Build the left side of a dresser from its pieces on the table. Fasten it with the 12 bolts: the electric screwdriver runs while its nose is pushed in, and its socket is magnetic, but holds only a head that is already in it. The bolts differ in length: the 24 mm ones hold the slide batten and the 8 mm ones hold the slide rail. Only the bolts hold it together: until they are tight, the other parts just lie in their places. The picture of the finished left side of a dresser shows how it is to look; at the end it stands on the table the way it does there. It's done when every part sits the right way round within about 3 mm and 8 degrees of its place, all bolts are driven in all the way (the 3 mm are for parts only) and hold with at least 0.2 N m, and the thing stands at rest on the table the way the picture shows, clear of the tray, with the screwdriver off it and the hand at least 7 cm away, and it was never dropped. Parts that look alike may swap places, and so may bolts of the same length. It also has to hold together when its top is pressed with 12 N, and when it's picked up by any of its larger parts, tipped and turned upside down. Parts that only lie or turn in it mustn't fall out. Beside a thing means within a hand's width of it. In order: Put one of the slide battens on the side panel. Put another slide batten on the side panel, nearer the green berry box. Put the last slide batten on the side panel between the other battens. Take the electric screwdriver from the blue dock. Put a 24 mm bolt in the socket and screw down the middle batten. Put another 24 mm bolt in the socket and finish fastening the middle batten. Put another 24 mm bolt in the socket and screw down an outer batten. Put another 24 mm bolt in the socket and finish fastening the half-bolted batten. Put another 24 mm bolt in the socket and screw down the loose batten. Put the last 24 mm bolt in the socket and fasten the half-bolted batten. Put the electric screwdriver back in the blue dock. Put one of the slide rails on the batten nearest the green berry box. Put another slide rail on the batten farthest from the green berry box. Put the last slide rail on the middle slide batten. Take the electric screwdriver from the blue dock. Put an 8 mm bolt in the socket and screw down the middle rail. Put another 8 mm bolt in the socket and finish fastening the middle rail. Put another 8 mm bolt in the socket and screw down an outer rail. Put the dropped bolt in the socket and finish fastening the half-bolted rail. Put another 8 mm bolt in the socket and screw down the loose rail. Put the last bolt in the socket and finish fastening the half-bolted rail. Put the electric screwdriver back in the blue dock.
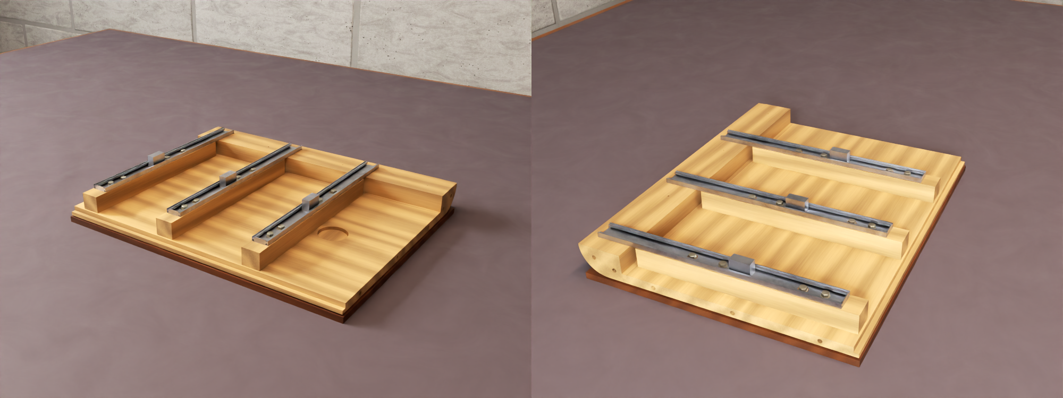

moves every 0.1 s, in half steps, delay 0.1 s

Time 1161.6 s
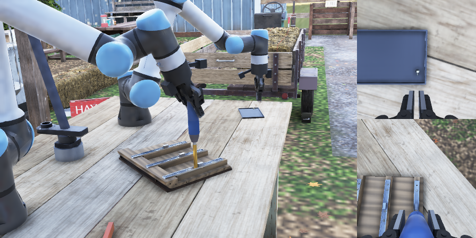C517 R504584523536590524556499417031 L586621694500600500503500600006

hold
hold
hold
hold
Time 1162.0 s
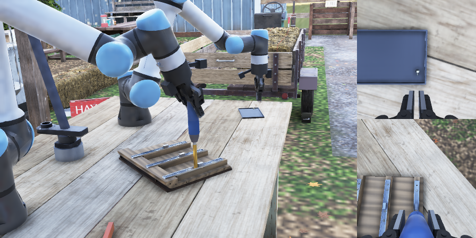C517 R504584523536590524556499417031 L586621694500600500503500600006

hold
hold
hold
hold
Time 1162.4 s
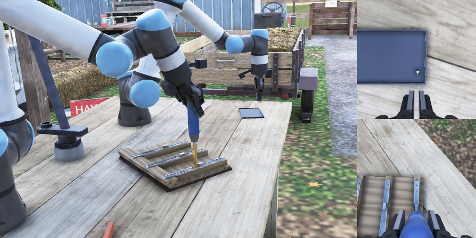C517 R504584523536590524556499417031 L586621694500600500503500600006

hold
hold
L500502500
L496508500499498492500
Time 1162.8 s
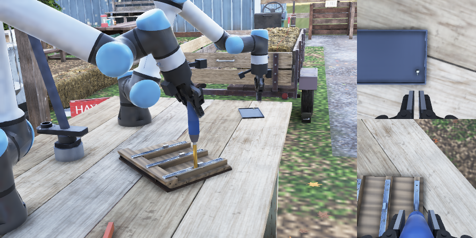C517 R504584523536590524556499417031 L586621694500600500503500600006

L492518503499498482500
L488528505500498474500
L486532503500496472500
L490526501501496480500
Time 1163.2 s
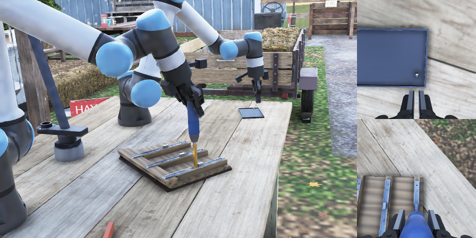C517 R504584522536590524556499417031 L585624694511599499502500600006

L496518500
L500512500500500498500
R500508500 L500510500
L500506500
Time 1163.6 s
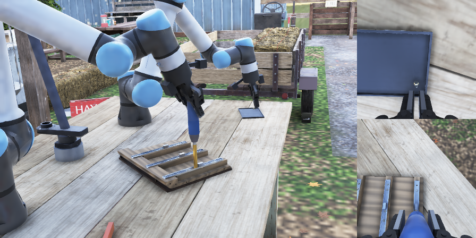C517 R504584523536590524556499417031 L583629694520598500500500600006

L500506498
L500506498
R498508500 L498506500
L494504500
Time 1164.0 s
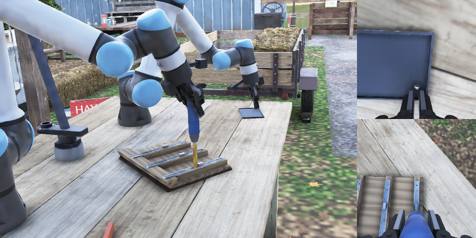C517 R504584522536590524556499417031 L583630694520598500500500600006

L488502501500500502500
L480500501500500506500
L476500502501502508500
L474502500501502510500
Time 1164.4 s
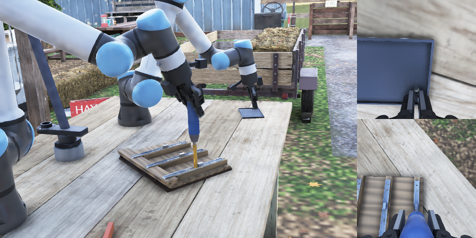C517 R504584522536590524556499417031 L580631694518598500501500600006

L474502498501502512500
L474502498501502512500
L476500498499500512500
L476500498499500512500
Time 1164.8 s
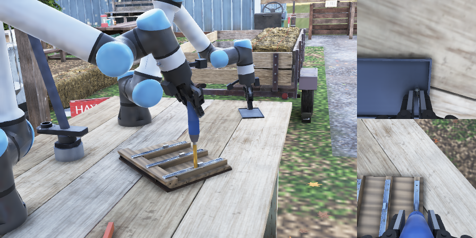C517 R504584522536590524556499417031 L575631694511599500502500600006

L476498498501502510500
L476500498501502510500
L478502498501502510500
L482504499
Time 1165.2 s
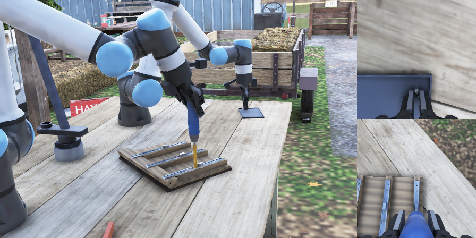C517 R504584522536590524556499417031 L570631694503600500503500600006

L488504501500500504500
L492504501
L494504500
L494504500
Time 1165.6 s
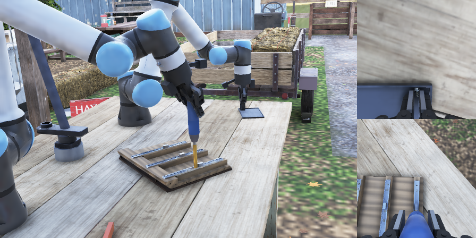C517 R504584522536590524556499417031 L567631694500600500503500600006

hold
hold
L498504500500500500495
hold
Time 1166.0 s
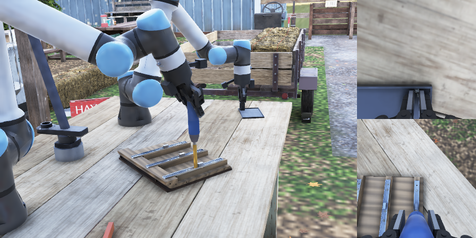C517 R504584522536590524556499417031 L567631694500600500503500600006

hold
hold
hold
hold
